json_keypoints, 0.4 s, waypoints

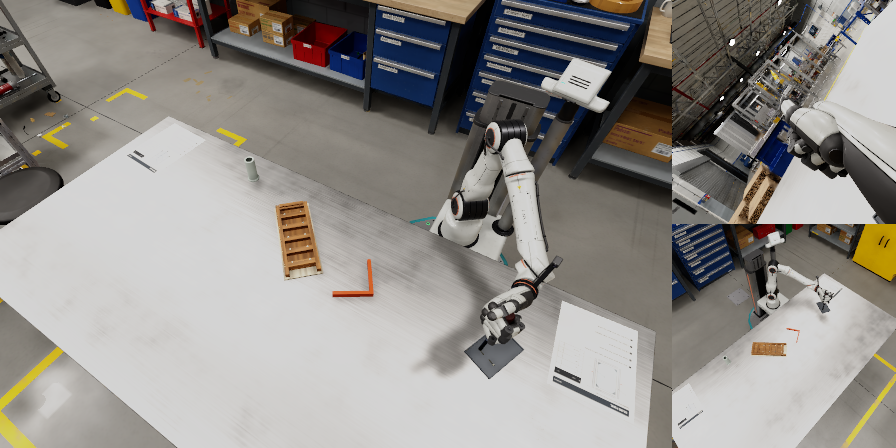R 671 257 989, 87 49 7, 49 -87 7, 0, tips 80 141 111, 31 54 85, 7 51 76, -17 53 67, -40 54 86. Base. Camera 1151 50 1847, -54 -32 -78, -51 86 0
{"arm": {"points": [567.1, 197.9, 980.5, 666.4, 265.6, 988.2, 676.1, 248.2, 989.7], "thumb": [79.9, 140.8, 111.3], "index": [31.3, 53.8, 85.5], "middle": [7.5, 51.0, 76.3], "ring": [-16.9, 52.5, 67.5], "little": [-39.7, 54.3, 85.9]}, "base": [0.0, 0.0, 0.000]}

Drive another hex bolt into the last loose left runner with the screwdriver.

{"arm": {"points": [566.8, 198.0, 978.8, 666.1, 265.7, 985.6, 675.9, 248.3, 987.1], "thumb": [79.9, 140.9, 111.4], "index": [31.3, 56.7, 83.3], "middle": [7.8, 54.2, 78.1], "ring": [-17.2, 52.9, 66.7], "little": [-39.4, 55.7, 84.0]}, "base": [0.1, 0.0, 0.000]}
